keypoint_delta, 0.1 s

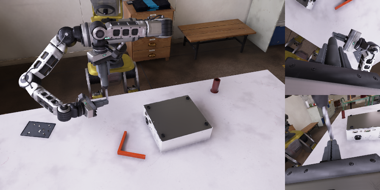R -183 808 894, 81 18 56, 57 0 -82, 2. L -173 638 897, 0 100 0, -77 0 -64, 30. Base. Camera 1710, 0 65 76, 100 0 0

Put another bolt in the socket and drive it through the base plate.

R501500499504498496498498504 L500500500523500520477500481
